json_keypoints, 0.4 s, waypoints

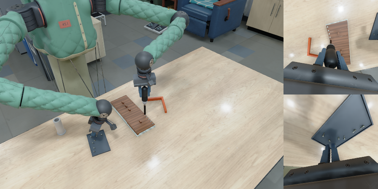R 662 -202 791, -29 -25 -93, 66 -76 0, 6. L 730 94 945, 0 0 -100, -50 -87 0, 32. Base. Camera 1422 -450 1693, -61 46 -65, 62 78 -2
{"right": {"points": [696.7, -173.0, 902.2, 653.9, -192.6, 791.1, 671.0, -212.4, 791.0]}, "left": {"points": [730.7, 94.3, 1064.7, 717.1, 71.7, 944.8, 743.3, 117.0, 944.7]}, "base": [0.0, 0.0, 0.000]}

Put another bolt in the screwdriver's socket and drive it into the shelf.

{"right": {"points": [696.5, -173.1, 902.4, 653.2, -191.9, 791.2, 671.6, -213.1, 791.1]}, "left": {"points": [731.1, 94.5, 1061.4, 725.6, 85.9, 941.4, 735.6, 103.2, 941.4]}, "base": [0.0, -0.4, 0.000]}
